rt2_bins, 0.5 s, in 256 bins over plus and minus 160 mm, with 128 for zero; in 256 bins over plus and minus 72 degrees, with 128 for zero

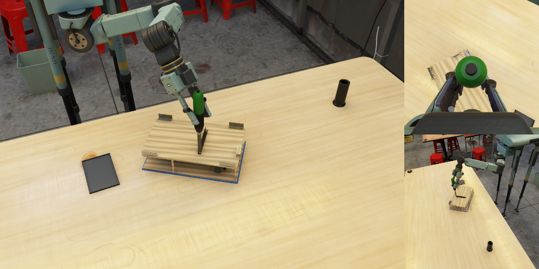R 845 253 984, 47 27 -84, 51 -86 0, 30. Base. Camera 1669 -11 1713, -69 23 -68, 34 94 -3

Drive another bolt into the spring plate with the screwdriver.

0 128 128 125 128 128 128 252 128 128 128
